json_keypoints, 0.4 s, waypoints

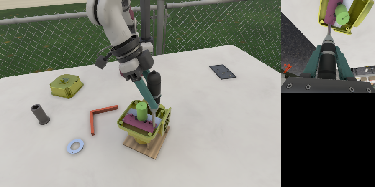R 562 -26 265, 21 39 -90, -87 50 1, 36. Camera 866 -125 561, -74 15 -65, 22 97 -4
{"arm": {"points": [537.1, -72.2, 372.8, 586.5, -39.7, 264.7, 538.3, -12.1, 265.3]}}

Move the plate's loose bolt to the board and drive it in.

{"arm": {"points": [536.2, -72.0, 368.1, 570.2, -30.7, 260.2, 552.8, -20.8, 260.4]}}
